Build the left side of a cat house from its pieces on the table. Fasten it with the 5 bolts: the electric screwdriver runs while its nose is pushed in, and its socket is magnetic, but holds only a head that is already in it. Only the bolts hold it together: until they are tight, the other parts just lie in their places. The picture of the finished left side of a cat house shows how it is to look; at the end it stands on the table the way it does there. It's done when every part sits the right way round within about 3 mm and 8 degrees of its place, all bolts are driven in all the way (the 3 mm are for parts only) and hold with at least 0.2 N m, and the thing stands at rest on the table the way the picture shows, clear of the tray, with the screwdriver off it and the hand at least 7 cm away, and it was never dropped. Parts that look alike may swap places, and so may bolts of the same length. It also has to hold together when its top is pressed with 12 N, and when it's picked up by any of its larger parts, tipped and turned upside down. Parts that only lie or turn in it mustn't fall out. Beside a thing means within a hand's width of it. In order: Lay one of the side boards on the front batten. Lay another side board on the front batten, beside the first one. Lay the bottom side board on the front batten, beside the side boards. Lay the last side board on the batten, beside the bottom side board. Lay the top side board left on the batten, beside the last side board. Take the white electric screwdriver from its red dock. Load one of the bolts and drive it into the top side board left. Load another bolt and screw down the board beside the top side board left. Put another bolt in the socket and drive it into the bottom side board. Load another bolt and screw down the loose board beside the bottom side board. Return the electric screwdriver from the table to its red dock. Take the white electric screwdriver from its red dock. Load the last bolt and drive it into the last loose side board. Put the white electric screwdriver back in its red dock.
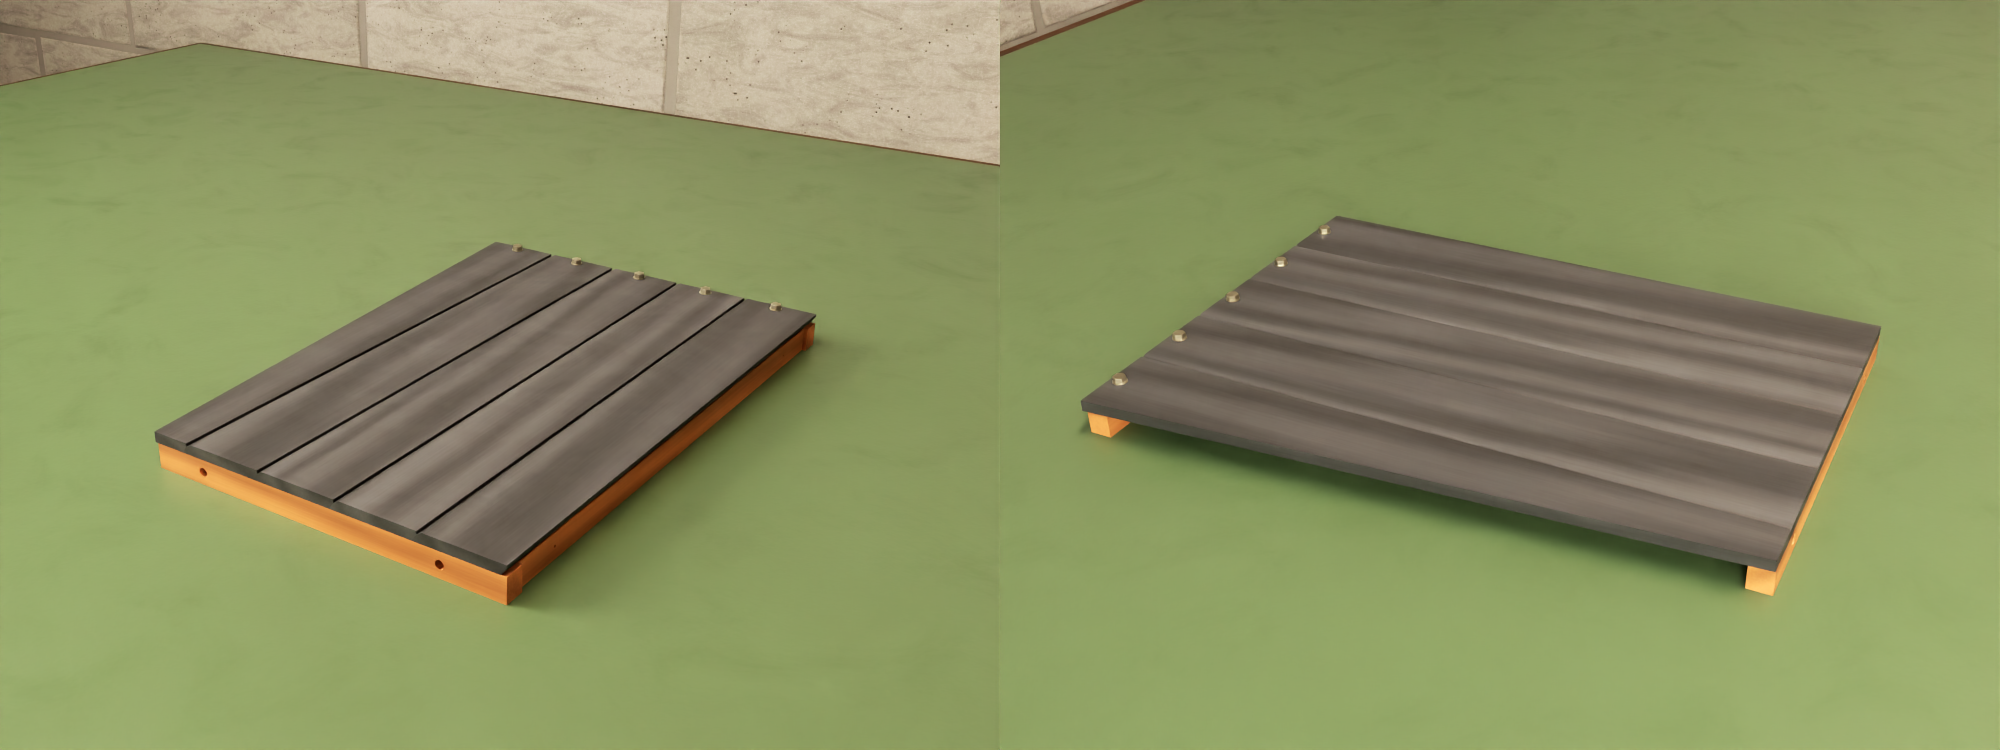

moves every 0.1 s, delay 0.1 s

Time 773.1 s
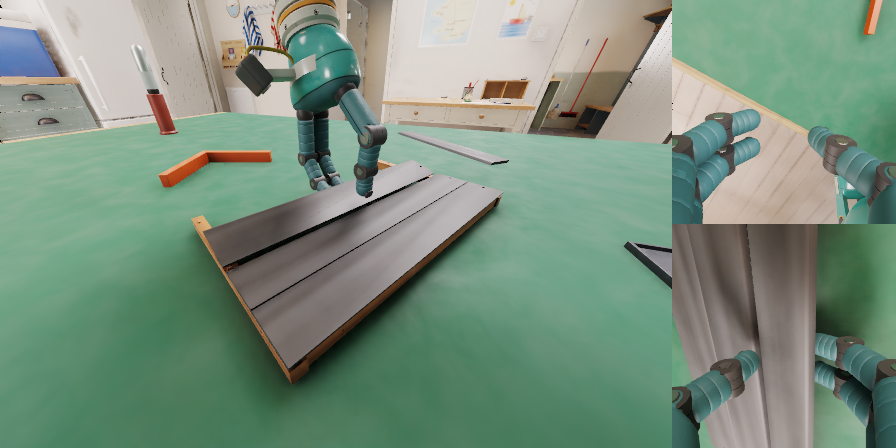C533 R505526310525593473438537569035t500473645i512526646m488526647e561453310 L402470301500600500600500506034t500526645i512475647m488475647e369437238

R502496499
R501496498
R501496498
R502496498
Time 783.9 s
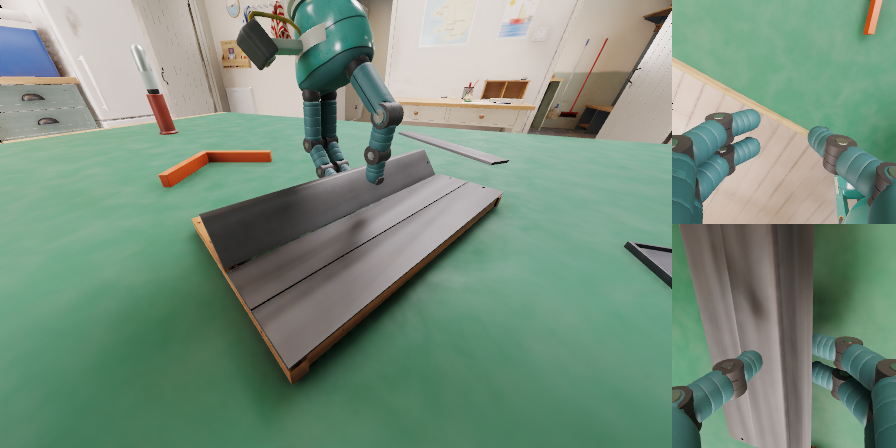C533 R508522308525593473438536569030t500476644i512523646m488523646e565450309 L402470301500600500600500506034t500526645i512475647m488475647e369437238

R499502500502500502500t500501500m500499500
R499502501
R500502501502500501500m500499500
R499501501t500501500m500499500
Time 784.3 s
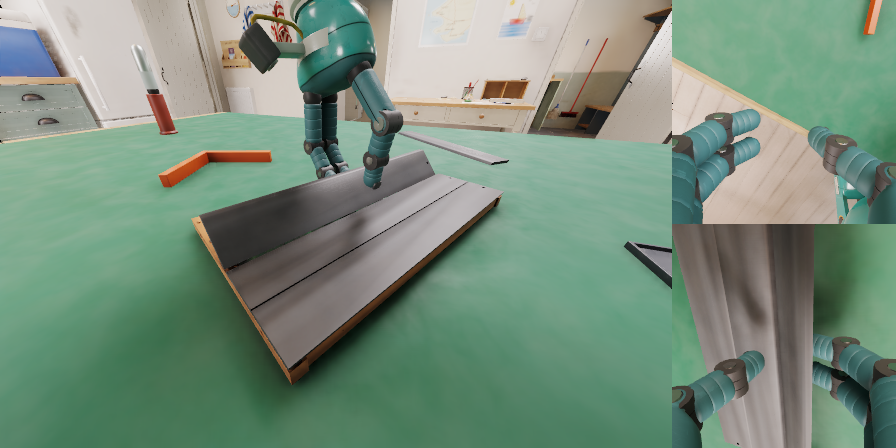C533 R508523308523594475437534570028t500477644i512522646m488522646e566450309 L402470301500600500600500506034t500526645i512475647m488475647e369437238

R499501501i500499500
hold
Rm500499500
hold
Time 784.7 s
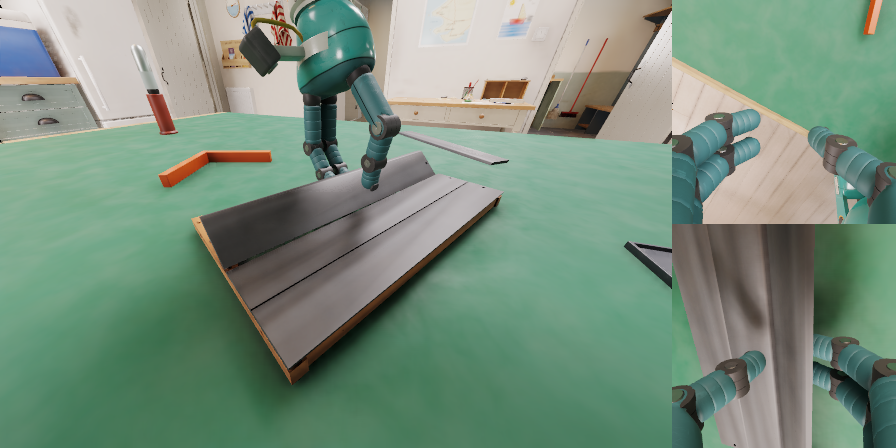C533 R507523308522595476437532570027t500478644i512522646m488522646e566450309 L402470301500600500600500506034t500526645i512475647m488475647e369437238

Rt500501500
hold
Ri500499500m500499500
hold
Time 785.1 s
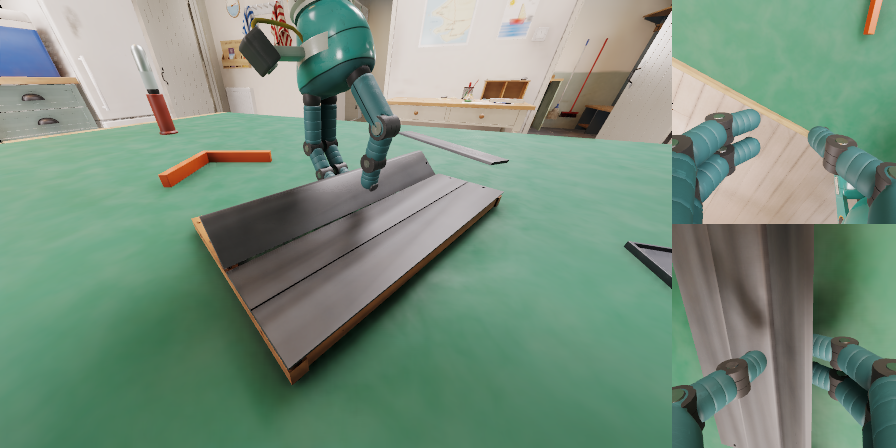C533 R507523308522595476437532570025t500479644i512521646m488521646e566450309 L402470301500600500600500506034t500526645i512475647m488475647e369437238

hold
Rm500499500
Rt500503500i500497500m500497500
R499499500t500509497i500493498m500493498
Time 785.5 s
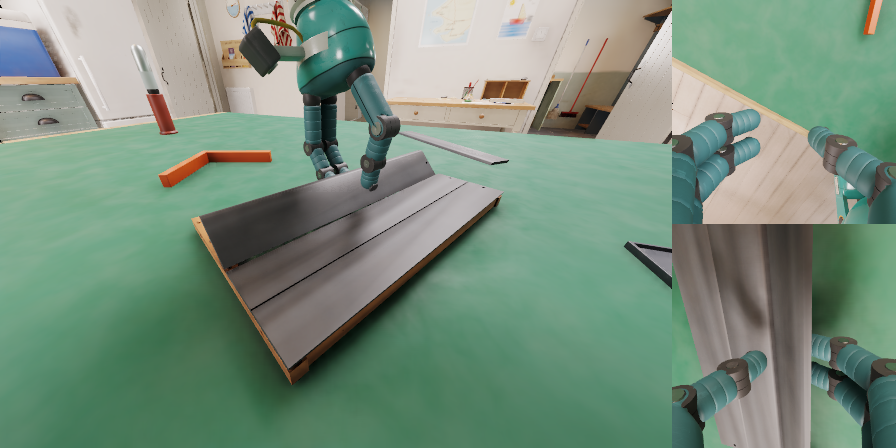C533 R507523308522595476437532570024t500480644i512520646m488520646e566450309 L402470301500600500600500506034t500526645i512475647m488475647e369437238

Rt500514495i500489497m500489497
Rt500512496i500490497m500490497
Rt500508497i500492498m500492498
R500497500t500505499i500494499m500494499
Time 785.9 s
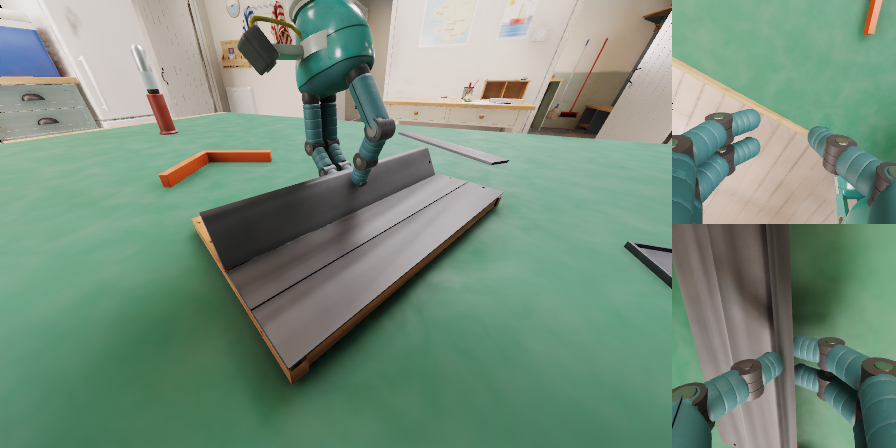C533 R507523308522595476437532570002t500492641i512511643m488511643e566450309 L402470301500600500600500506034t500526645i512475647m488475647e369437238

R500495500t500505499m500494499
R500495500t500506499i500495499
R501496500t500507497i500494498m500493498
Rt500508497i500493498
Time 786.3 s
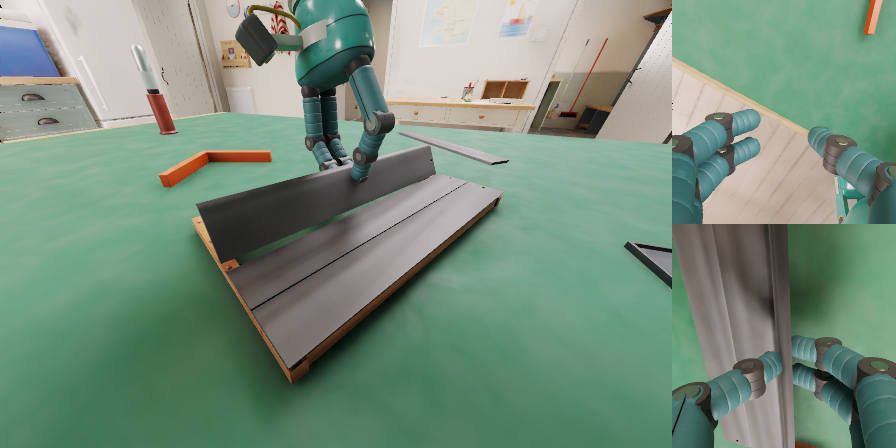C533 R507521308522595476437532570001t500492642i512510644m488510644e566449309 L402470301500600500600500506034t500526645i512475647m488475647e369437238

R500499500t500508497m500492498
Ri500493498
Rt500509496i500492497m500492497
Rt500508497i500492497m500492497
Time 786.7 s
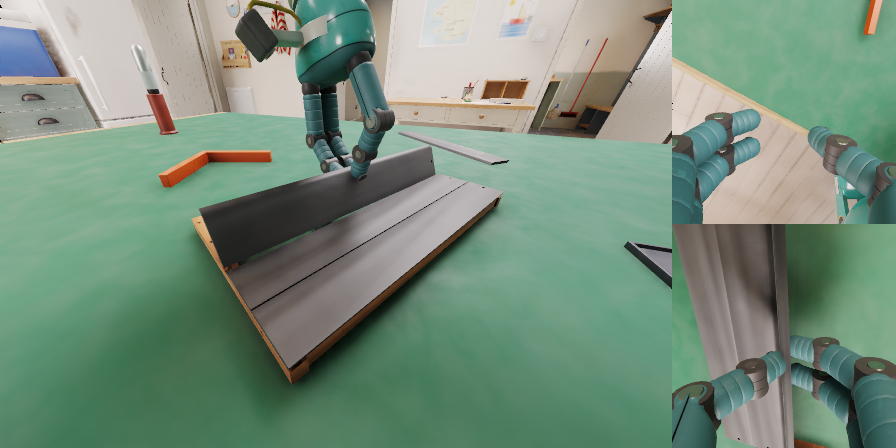C533 R507521308522595476437532570000t500495641i512507644m488507644e566449309 L402470301500600500600500506034t500526645i512475647m488475647e369437238

Rm500493497
Ri500493498
Rt500507497
Rm500492497
Ri500493497
Ri500492497
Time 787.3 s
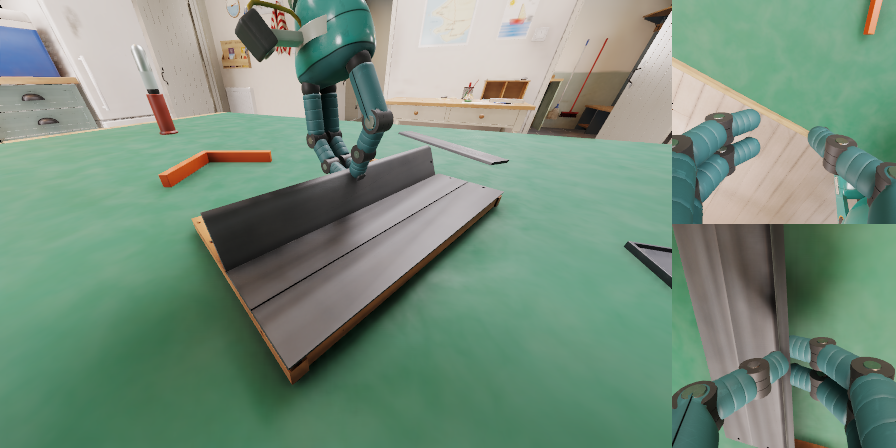C533 R507521308522595476437532570000t500495642i512507645m488507645e566449309 L402470301500600500600500506034t500526645i512475647m488475647e369437238

Rt500508497
hold
Rm500492497
Rt500509496i500491496m500491496
hold
hold
hold
hold
hold
hold
hold
hold
hold
hold
hold
Rm500491496
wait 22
Rm500491497
hold
hold
Ri500490496m500491496
Rt500509495
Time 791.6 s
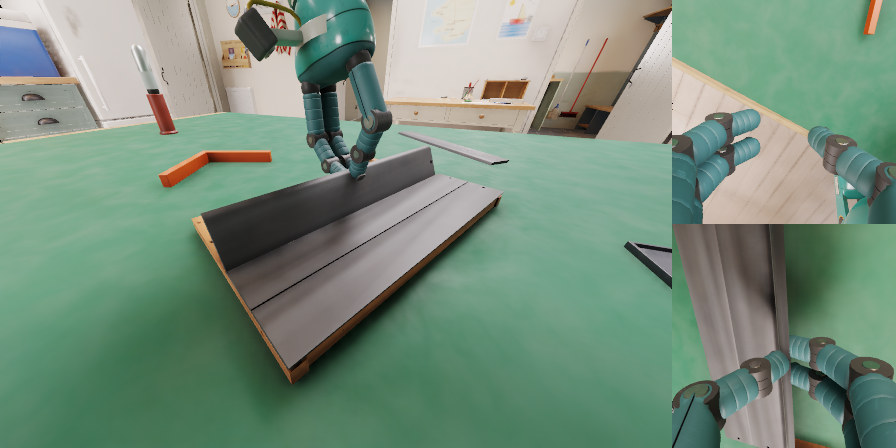C533 R507521308522595476437532570000t500496642i512507645m488506646e566449309 L402470301500600500600500506034t500526645i512475647m488475647e369437238

hold
hold
hold
hold
hold
hold
hold
hold
Rt500509496
hold
hold
hold
Rm500490496
hold
Rt500510495
hold
hold
hold
hold
hold
hold
hold
hold
hold
hold
hold
hold
hold
hold
hold
hold
hold
hold
hold
hold
hold
hold
hold
hold
hold
hold
hold
hold
hold
hold
Rm500490495
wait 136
Rt500507497i500493497m500492497
Rt500503499i500497499m500497499
R500500500499500500500t500499500i500501500m500501500
R500499500t500498500i500502500m500502500
R500499501499500499500t500500499i500500499m500500499
R499499501499500499500t500499500i500500499m500500499
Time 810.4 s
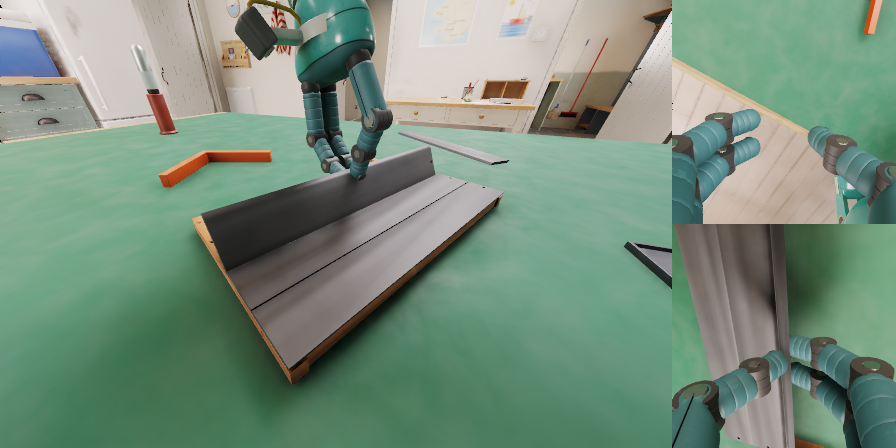C533 R507520308522594475437533570000t500494643i512509646m488509646e566449309 L402470301500600500600500506034t500526645i512475647m488475647e369437238

R499499501498500499500t500496500i500503500m500503500
R499500501498500499500t500483502i500515501m500515501
R498503501499500499500i500514501
R498505502499500499500t500488502m500510500
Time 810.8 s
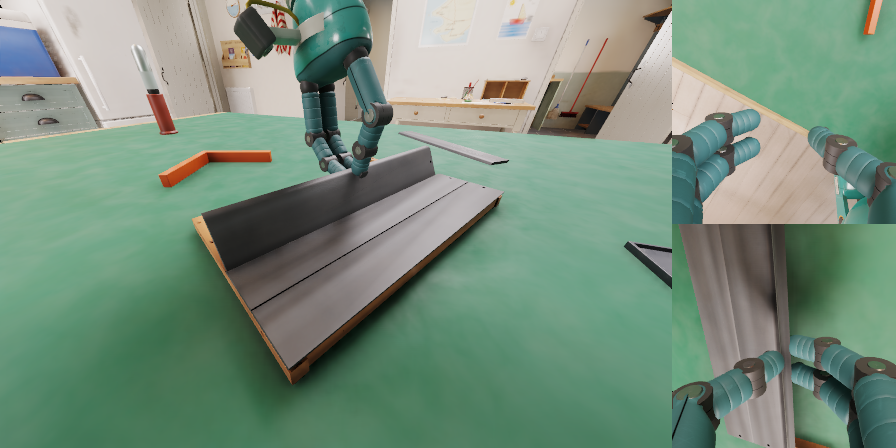C533 R507520309524593473437536569014t500484644i512516646m488516646e564450309 L402470301500600500600500506034t500526645i512475647m488475647e369437238

R498506503m500504500
R498507503
R498506502
R499504501t500499500
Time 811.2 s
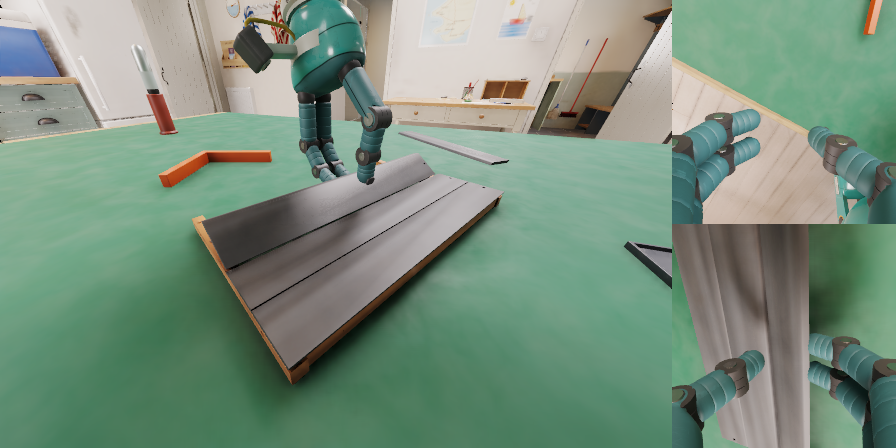C533 R506523310525593472438537569029t500477645i512523646m488523647e562452310 L402470301500600500600500506034t500526645i512475647m488475647e369437238

hold
R500500500
hold
hold
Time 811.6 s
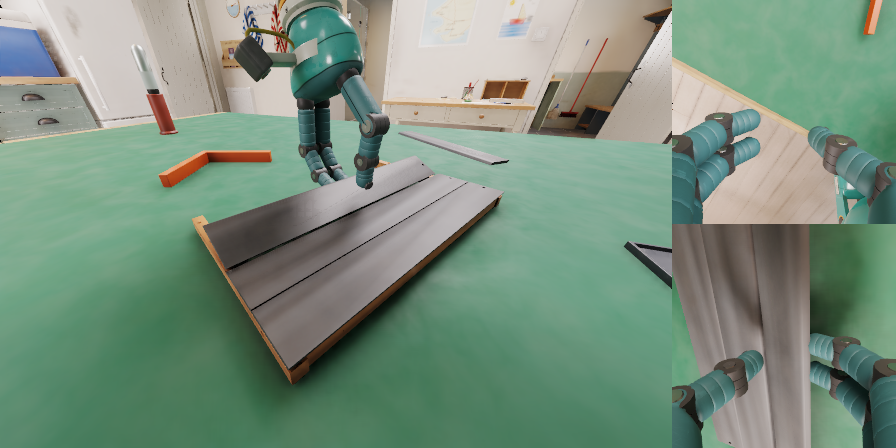C533 R506524310525593472438537569030t500476645i512523646m488523647e562452310 L402470301500600500600500506034t500526645i512475647m488475647e369437238

hold
hold
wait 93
Rt500498500i500502500m500502500
R500500499501500500500
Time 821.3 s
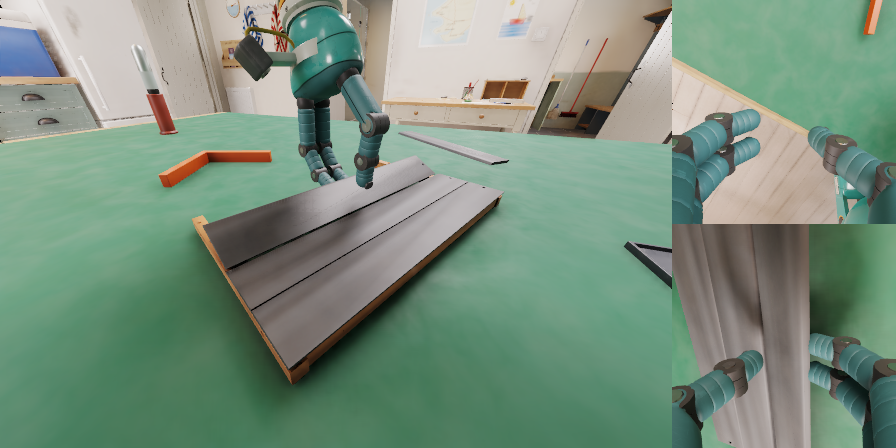C533 R506524310525593472438537569030t500476645i512523646m488523647e562452310 L402470301500600500600500506034t500526645i512475647m488475647e369437238

R501500498502500501500t500497500i500503500m500503500
R502500498503500502500
R502500498503500503500t500497500i500503500m500503500
R502500499503500503500
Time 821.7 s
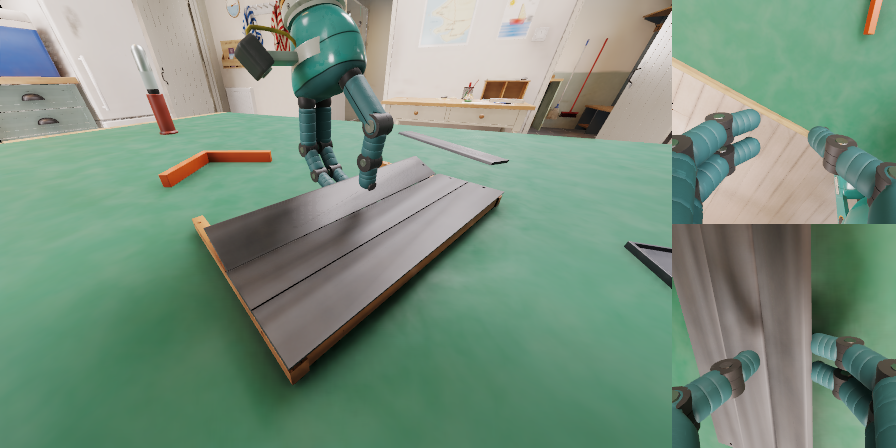C533 R506524309523594475437533570036t500473645i512526646m488526647e565451309 L402470301500600500600500506034t500526645i512475647m488475647e369437238

R502500499503500503500t500497500i500503500m500503500
R502500498503500502500
R502500498503500502500t500497500i500502500m500503500
R502500498503500503500i500502500
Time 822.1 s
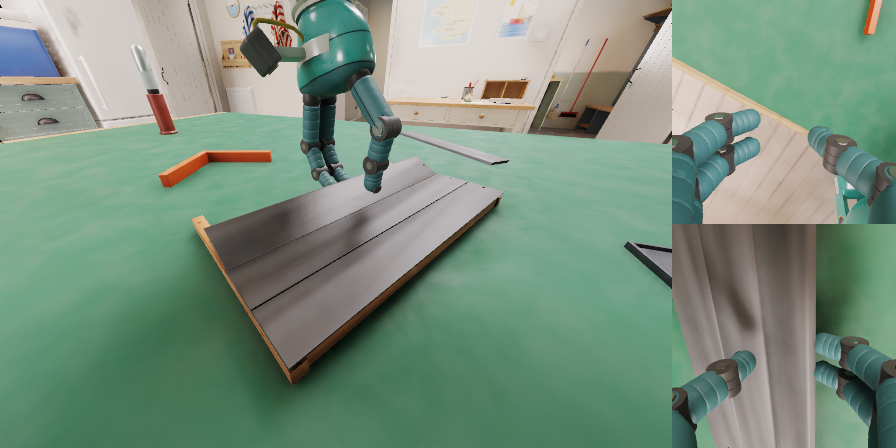C533 R507524309519596480436528571042t500470645i512529646m488529647e568450309 L402470301500600500600500506034t500526645i512475647m488475647e369437238

R502500497502500503500t500497500i500503500m500503500
R502500498502500502500i500503500m500503500
R501501498503500502500t500497500
R501501498503500502500t500497500i500503500m500503500
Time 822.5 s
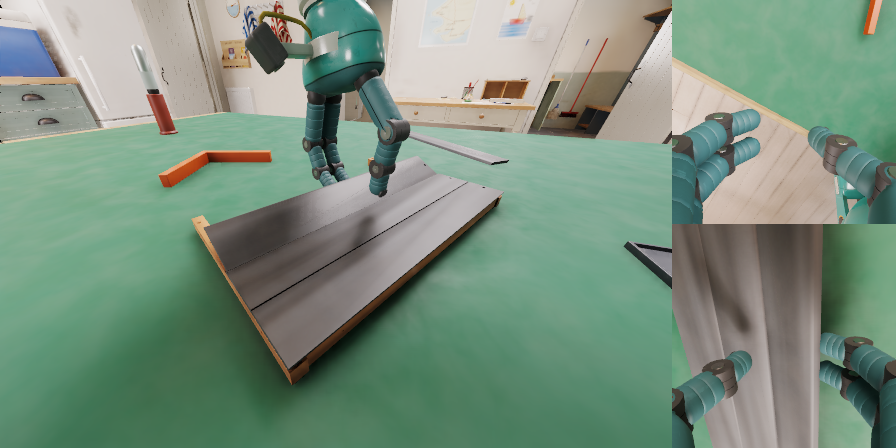C533 R508524308515597483435523572048t500467645i512532646m488532647e571450309 L402470301500600500600500506034t500526645i512475647m488475647e369437238

R502500498503500503500
R502500498502500503500t500497500i500503500m500503500
R502501498502500502500m500503500
R502501498503500502500t500497500i500503500m500503500
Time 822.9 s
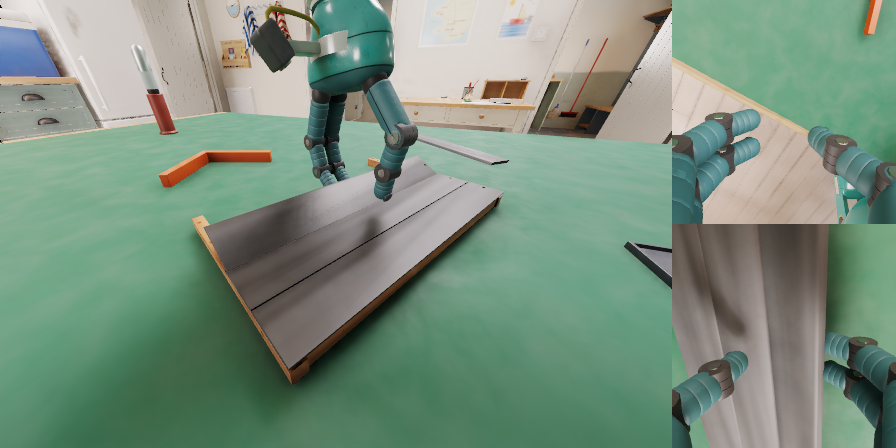C533 R508524307511599487434517573054t500464645i512535646m488535647e574449308 L402470301500600500600500506034t500526645i512475647m488475647e369437238

R502501497503500502500
R502501498503500503500t500497500i500503500m500503500
R502501498503500503500
hold
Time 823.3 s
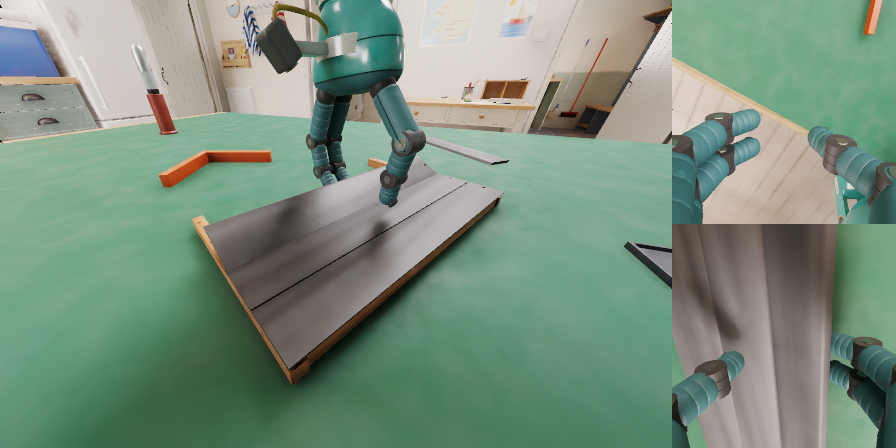C533 R509525306507599492433511574060t500461645i512538646m488538647e578449308 L402470301500600500600500506034t500526645i512475647m488475647e369437238

hold
hold
hold
hold
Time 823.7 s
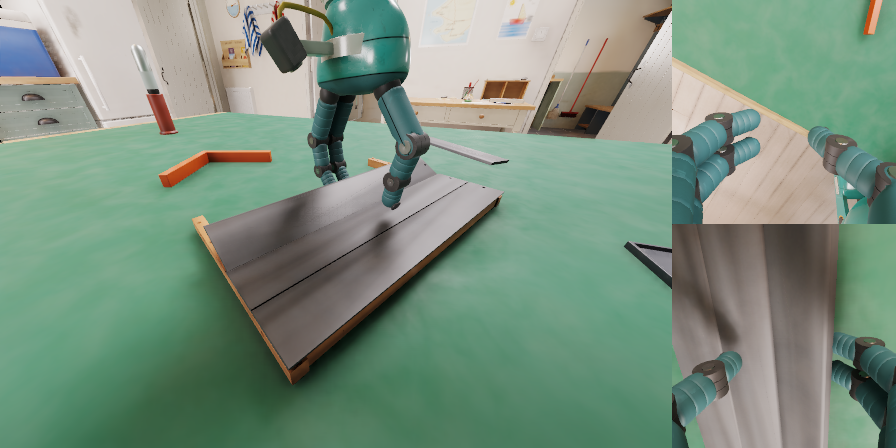C533 R509525306507599493433510574062t500460645i512539646m488539647e578449308 L402470301500600500600500506034t500526645i512475647m488475647e369437238

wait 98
R499500500
R498500501e498497500
R498501502
R498502503
R499503502
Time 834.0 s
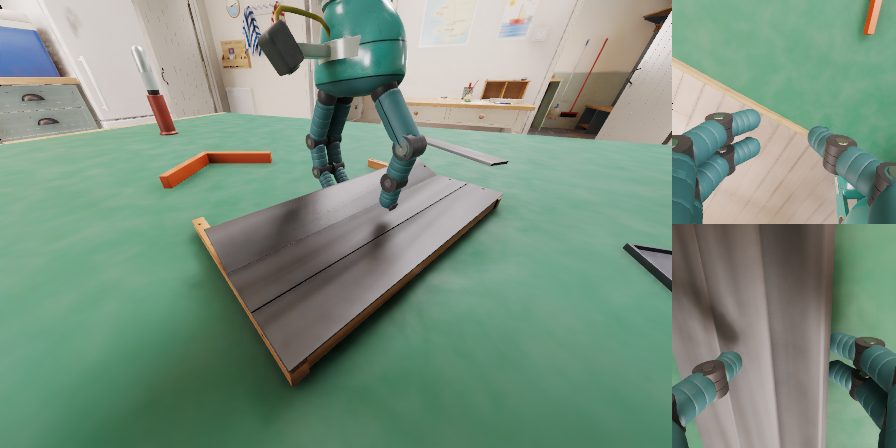C533 R508525307507599493433510574062t500460645i512539646m488539647e577449308 L402470301500600500600500506034t500526645i512475647m488475647e369437238

R499502501499500499500
R499503501
R499503502498500498500
R499502502497500498500
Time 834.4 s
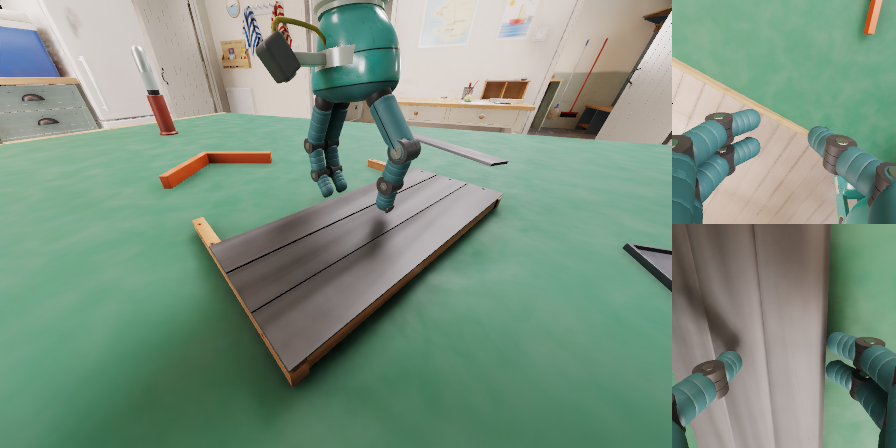C533 R508526307508599491433512574062t500460645i512539646m488539647e575450308 L402470301500600500600500506034t500526645i512475647m488475647e369437238

R498502502497500498500
R498502502498500498500
R499501502
hold
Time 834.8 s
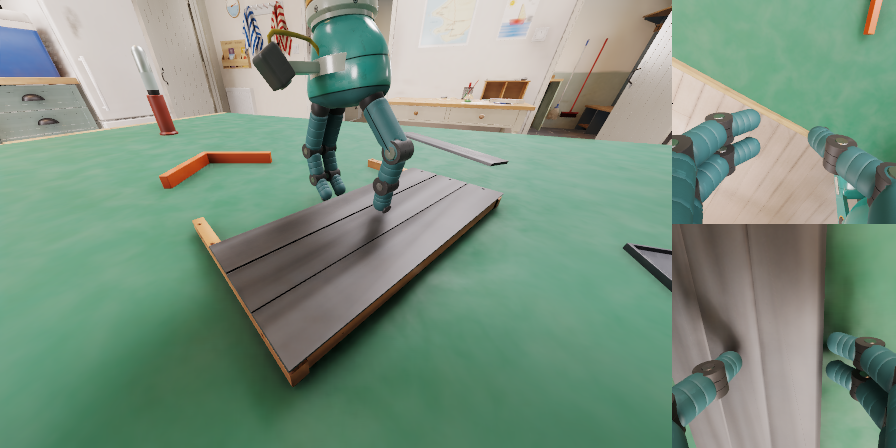C533 R507527308511599488434517573062t500460645i512539646m488539647e573451309 L402470301500600500600500506034t500526645i512475647m488475647e369437238

R501500499
R502500497
R502500497
R501500498
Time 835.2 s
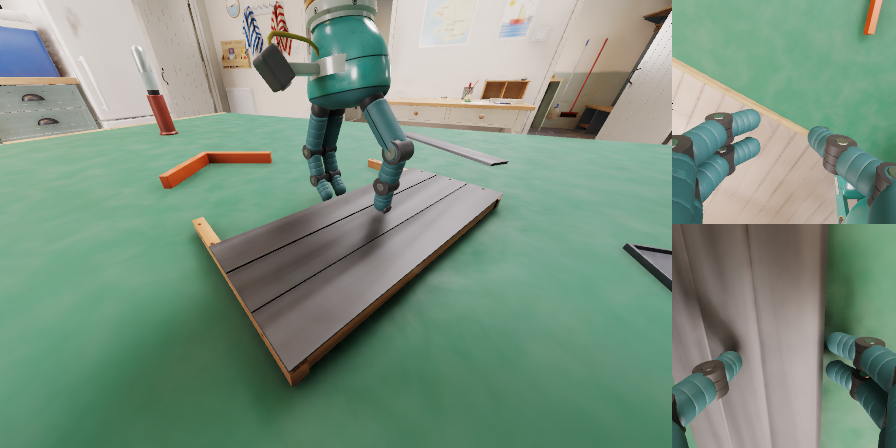C533 R508527307511599488434517573062t500460645i512539646m488539647e573451308 L402470301500600500600500506034t500526645i512475647m488475647e369437238

hold
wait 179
R500499500
R499492502
R498484503
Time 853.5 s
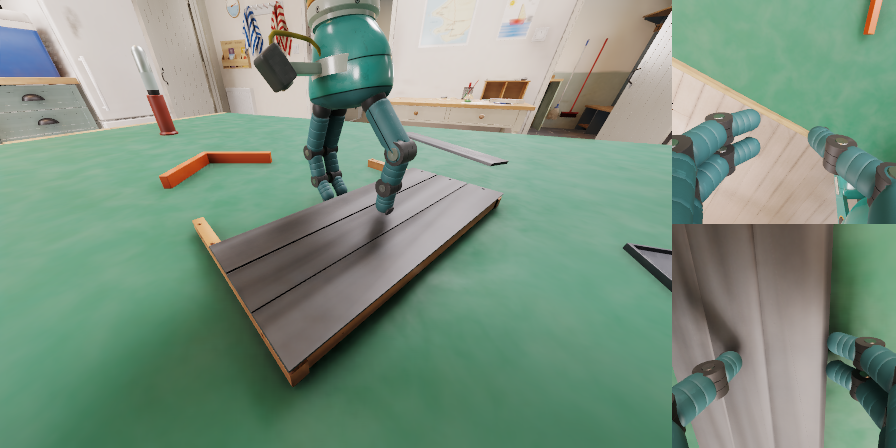C533 R508527307511599488434517573062t500460645i512539646m488539647e574450308 L402470301500600500600500506034t500526645i512475647m488475647e369437238

R498476503
R498470502
R499473502e499483497
R499481501 Le500502501
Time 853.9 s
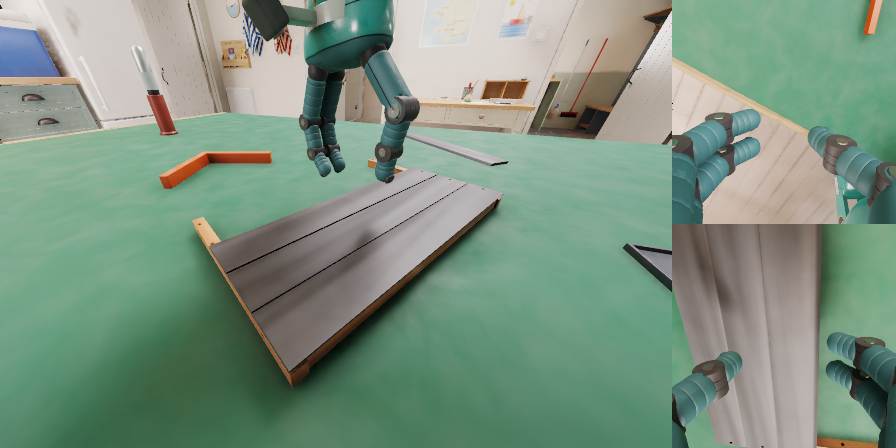C533 R507516308511599488434516573062t500460645i512539646m488539647e574444307 L402470301500600500600500506034t500526645i512475647m488475647e369436238

R499490501
hold
hold
hold
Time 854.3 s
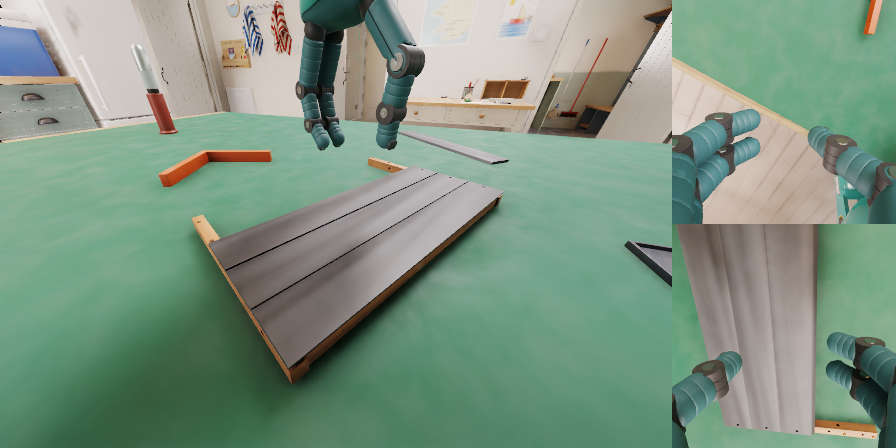C533 R507511309511599488434516573062t500460645i512539646m488539647e574443307 L402470301500600500600500506034t500526645i512475647m488475647e369437238

hold
hold
B501503503
B504509511
B508516521
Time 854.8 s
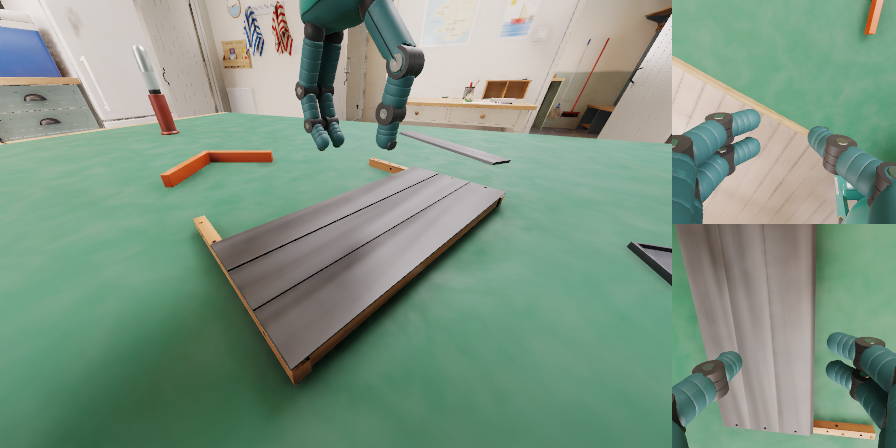C533 R505512309511599488433516572062t500460645i512539646m488539647e571443309 L400470300500600500600500507034t500526645i512475647m488475647e367437238

B511523530
B514529536
B515532540
B515533540
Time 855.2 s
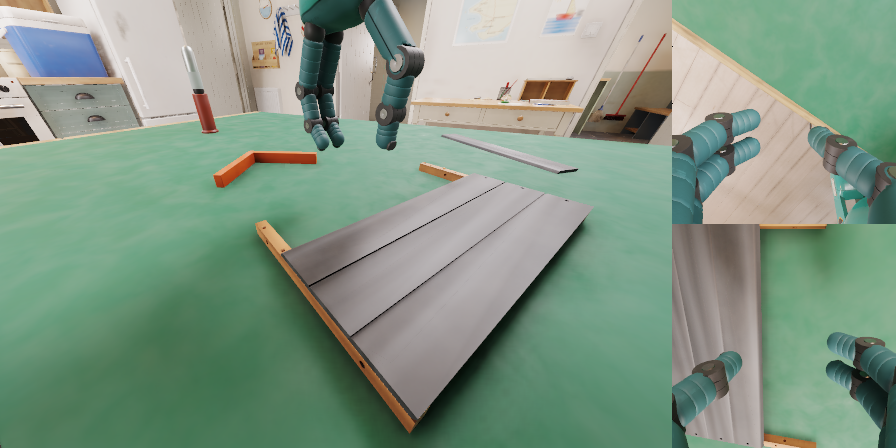C533 R499509310511599488432517571062t500460645i512539646m488539647e566441310 L394468300500600500600500508034t500526645i512475647m488475647e363434236

B514531539
B513527535
B510522528
B507515519
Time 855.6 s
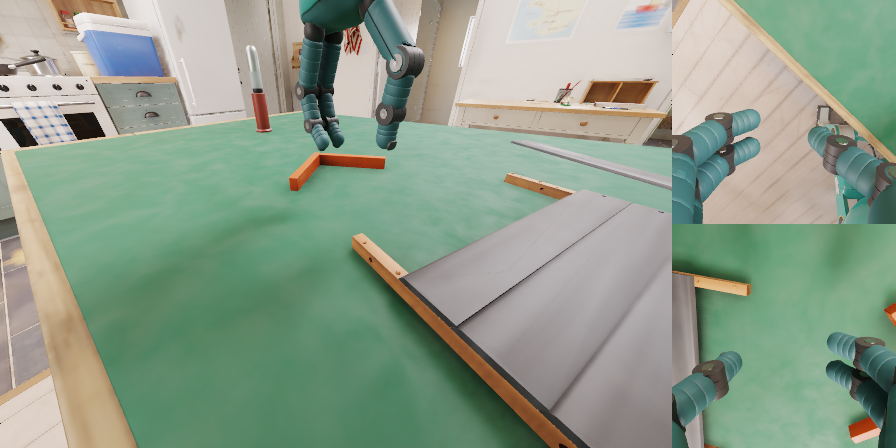C532 R498511306512599488433517572062t500460645i512539646m488539647e565442305 L392469296500600500600500507034t500526645i512475647m488475647e361436233

B503507509
hold
R502500499
hold
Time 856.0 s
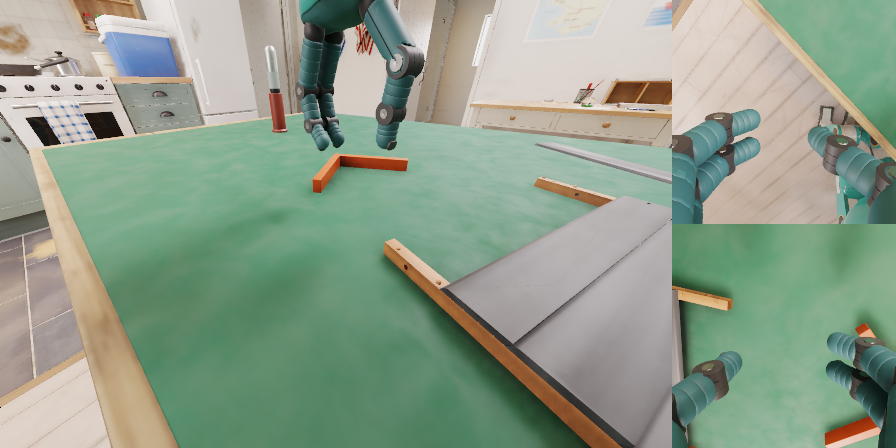C533 R507511309511599488435517574062t500460645i512539646m488539647e574442306 L402469302500600500600500504034t500526645i512475647m488475647e368436240

hold
hold
hold
hold
hold
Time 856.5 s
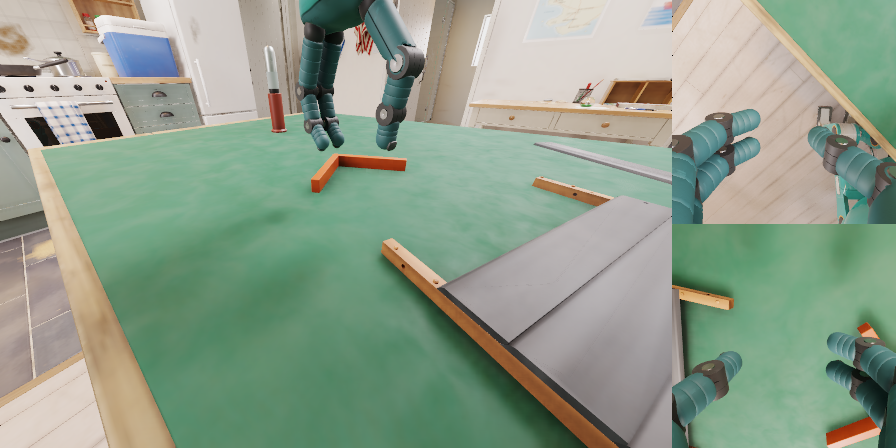C533 R506511309511599488435517574062t500460645i512539646m488539647e573443307 L401470302500600500600500504034t500526645i512475647m488475647e368436240

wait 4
Rt500501500i500499500m500499500
R505500502500499500500t500505500i500495500m500495500
R513499505500497501500
R524499509500495501500t500505500i500495500m500495500
R534500512501493501500t500505500i500495500m500495500
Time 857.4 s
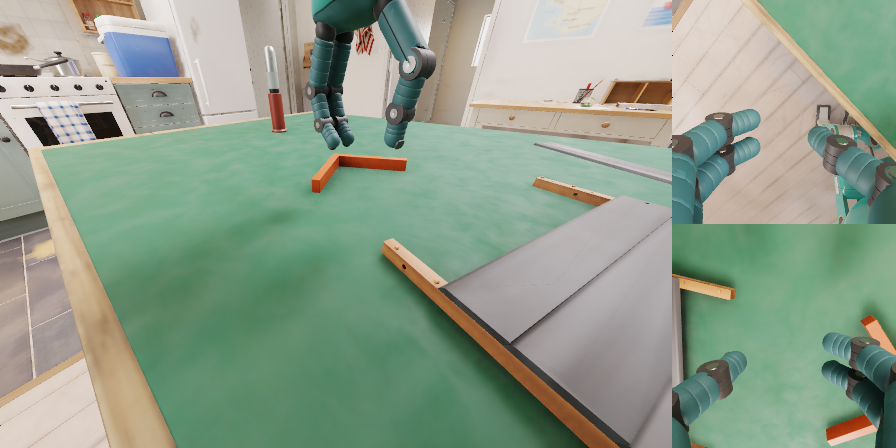C533 R512511311511599488432516571053t500465645i512535646m488535647e579443306 L401470302500600500600500504034t500526645i512475647m488475647e368436240

R541500514501491502500t500501500i500499500m500499500
R545499515501490502500t500505499i500496499m500496499
R547499517501489502500t500511498i500492499m500491498e539498482
R548499519501489502500t500517496i500487497m500487497 Le500500500
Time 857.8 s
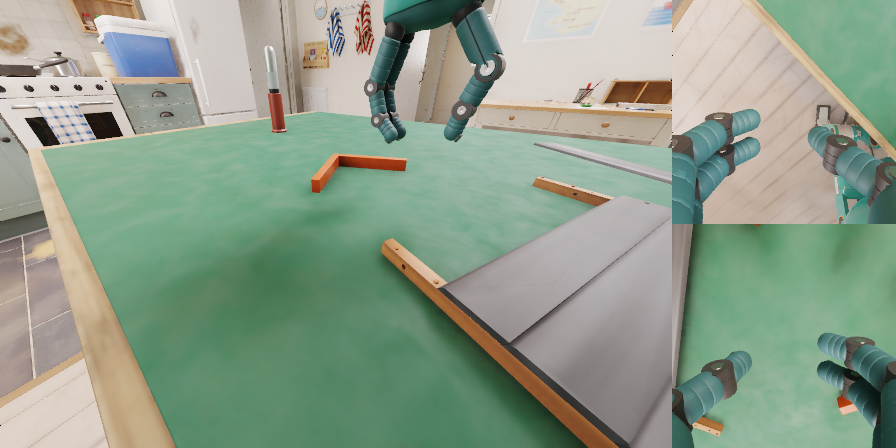C533 R531511318509599491421512561042t500471644i512530646m488530646e596443299 L401470302500600500600500504034t500526645i512475647m488475647e368437240

R548498519501489502500t500514497i500488498m500488498
R547498518501490502500t500492502i500504501m500505501
R548502517500490502500
R548498518501489502500m500509502
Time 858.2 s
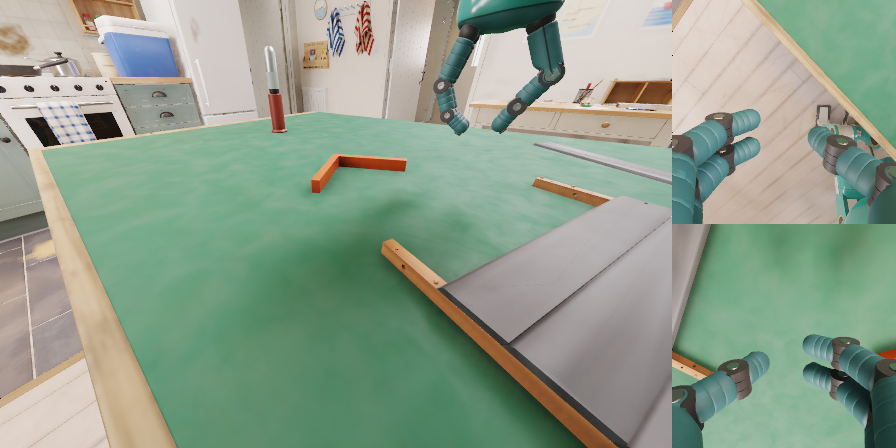C533 R551511326506600493412509548036t500474645i512526646m488526646e610443290 L401470302500600500600500504034t500526645i512475647m488475647e368436240

R549498517501489502500i500504501
R549499517501489502500
R549500516501489502500
R549499516501489502500
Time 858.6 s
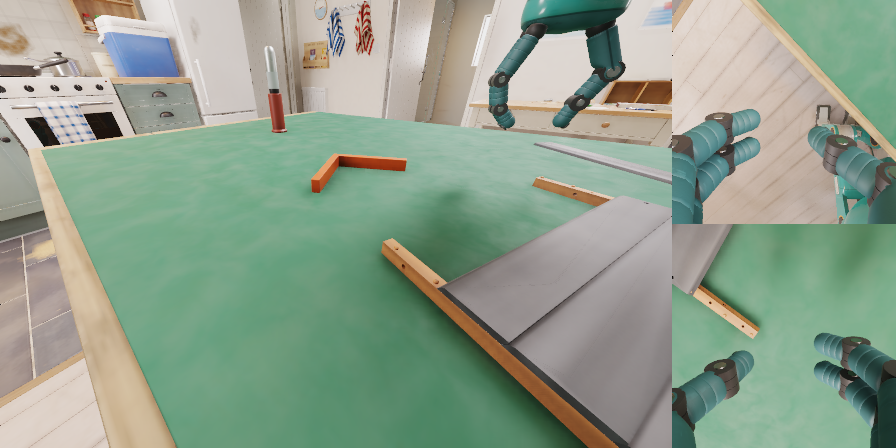C533 R573510334504600496406505532044t500469645i512530647m488530646e620445281 L401470302500600500600500504034t500526645i512475647m488475647e368436240

R548498517501489502500
R549498518501489501500e509499488
R549498519502489501500
R547498518502489502500
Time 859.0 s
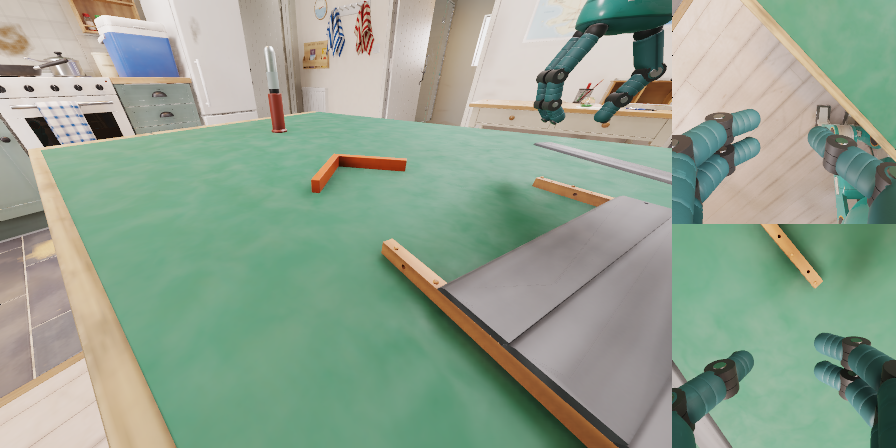C533 R594509342501600498401502517044t500469645i512530647m488530647e625445276 L401470302500600500600500504034t500526645i512475647m488475647e368436240

R548499517501489502500
R548500517501489502500
R548501517501489502500
R548499518501489502500e494504510
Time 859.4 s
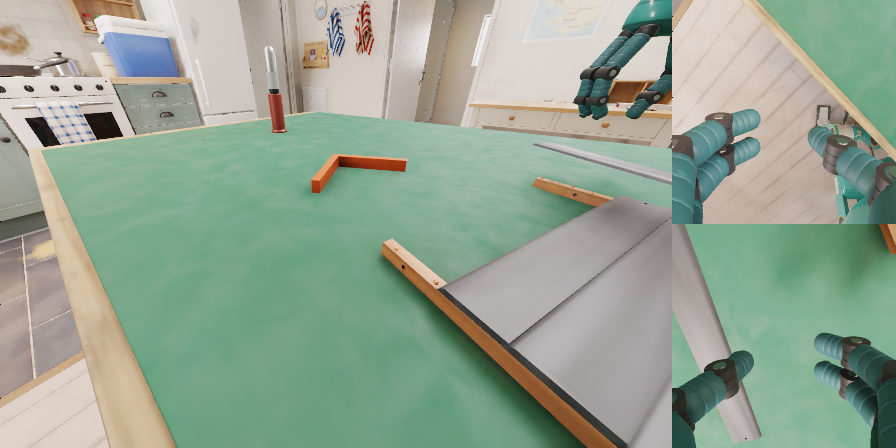C533 R615509349498600499400498501044t500469645i512530647m488530647e625448276 L401470302500600500600500504034t500526645i512475647m488475647e368436240

R545504516501490501500 Le500501500
R539515515502492501500e489511516
R525528509501494500500 Le500506502
R510529505e497511505
